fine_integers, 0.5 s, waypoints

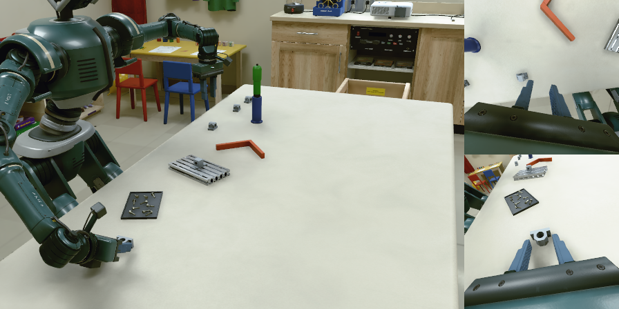R 426 -414 23, 0 87 -50, 100 0 0, 43. L 320 360 162, 0 0 -100, -38 -93 0, 33. Base. Camera 1052 -1245 682, -34 85 -39, 93 37 -1
42566,-41428,2276,-15871,-15815,-9148,4253,31987,35966,16157,-30807,6069,47,3335,0,0,0

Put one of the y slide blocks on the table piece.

42519,-40667,1877,-15889,-15810,-9143,253,31999,35970,16158,-30789,6060,44,3335,-1,0,0
